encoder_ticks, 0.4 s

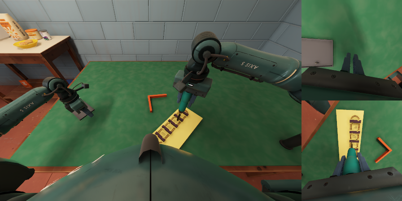R joints 86 42 -76 119 -87 102 -72, 380 -139 204, 1 -1 -100, 50 86 0, 35. L joints 33 62 -36 100 -100 89 -17, 424 333 52, -1 -24 -97, -68 -71 19, 10. Torso joints 346. Base. Head 0 48. Camera 108 0 512, 67 0 -74, 0 -100 0
3032,2521,1184,3405,1055,3209,1225,35,2420,2751,1642,3191,909,3059,1855,10,346,0,0,2048,2047,2593

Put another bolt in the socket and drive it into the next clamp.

3033,2520,1185,3405,1056,3210,1225,1,2503,2731,1615,3018,825,3103,1846,10,346,0,0,2048,2046,2592
